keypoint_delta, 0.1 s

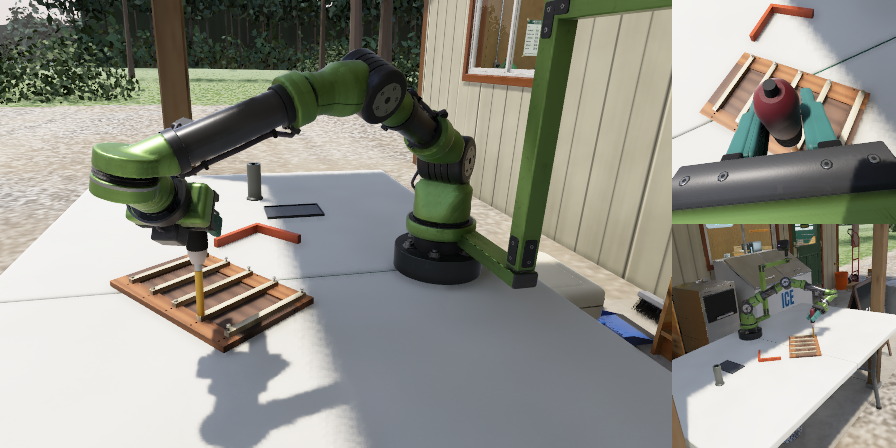R -189 226 634, 6 54 84, 100 0 -8, 35. Camera 382, 1 33 94, 100 -2 0

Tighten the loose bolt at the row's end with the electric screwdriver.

R501506500510500500490499501
